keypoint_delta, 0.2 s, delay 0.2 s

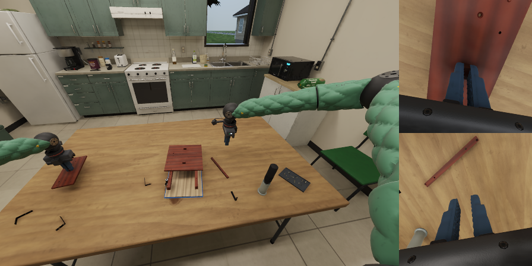R 166 548 645, 0 100 0, -3 0 100, 17. L -755 654 527, 0 100 0, 96 0 29, 7. Base. Camera 1500, 0 60 80, 100 0 0

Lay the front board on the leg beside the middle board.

R500500500 L592466490494500493506500507 B500500500
